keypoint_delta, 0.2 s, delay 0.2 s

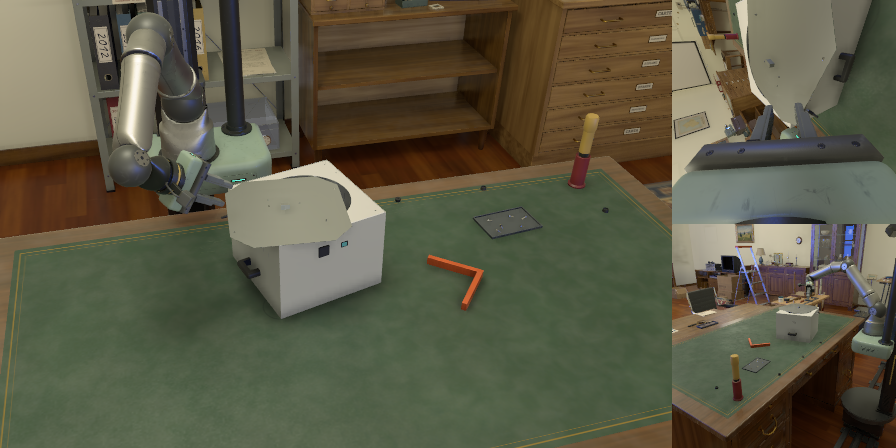R -217 815 1279, 64 57 51, -44 82 -36, 30. Base. Camera 1065, 1 57 82, 100 -2 0

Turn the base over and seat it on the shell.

R573459510418569513420546479
